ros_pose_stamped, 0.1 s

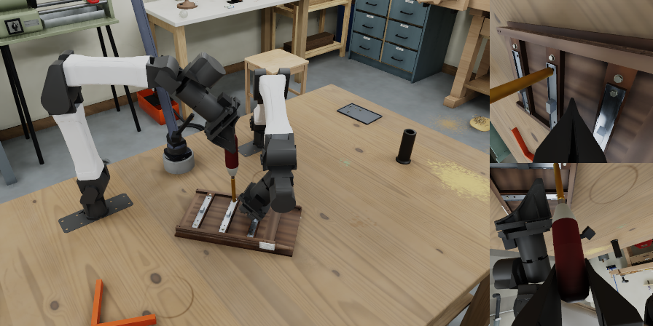R 286 20 215, 42 58 -70, -81 58 -1, 35. L 337 19 35, -37 -46 -81, 72 41 -56, 0. Camera 1027 -464 782, -67 47 -58, 59 81 -2
right_pose: {position: {x: 0.2862, y: 0.0205, z: 0.2150}, orientation: {x: -0.423, y: 0.819, z: 0.175, w: 0.346}}
right_gripper: {position: 0.0348}
left_pose: {position: {x: 0.3367, y: 0.0187, z: 0.0350}, orientation: {x: -0.451, y: -0.837, z: 0.305, w: 0.060}}
left_gripper: {position: 0.0000}

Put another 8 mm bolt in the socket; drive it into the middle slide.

right_pose: {position: {x: 0.2856, y: 0.0202, z: 0.2163}, orientation: {x: -0.423, y: 0.819, z: 0.175, w: 0.345}}
right_gripper: {position: 0.0299}
left_pose: {position: {x: 0.3367, y: 0.0187, z: 0.0351}, orientation: {x: -0.451, y: -0.837, z: 0.305, w: 0.059}}
